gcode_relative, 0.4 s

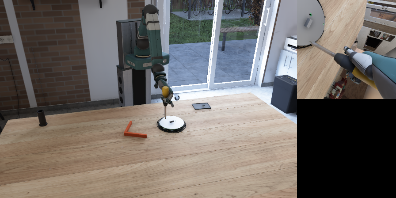R 652 -245 183, 42 -78 -47, 84 53 -12, 0, tips 64 96 79, 21 39 81, 5 35 75. Base. Camera 1623 -928 803, -76 47 -45, 53 85 -1

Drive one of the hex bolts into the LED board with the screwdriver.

G91 G1 X-6.7 Y-12.3 Z-23.8 A-2.0 B-1.8 C-0.5 S0.0
